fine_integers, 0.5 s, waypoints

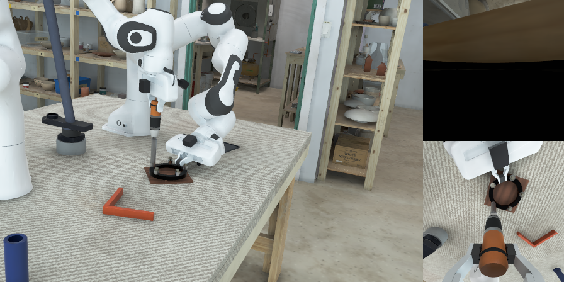R 333 -22 220, 0 1 -100, 82 -58 0, 32. L 404 35 36, -25 -88 -41, 96 -28 0, 0. Camera 952 -1217 528, -32 90 -29, 93 36 9
33345,-2186,22011,-27836,-14431,-38,3172,40376,3521,3563,17599,13226,-11310,0

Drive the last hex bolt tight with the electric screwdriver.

33279,-2257,21411,-27848,-14447,44,127,40403,3594,3074,17630,13310,-11246,0
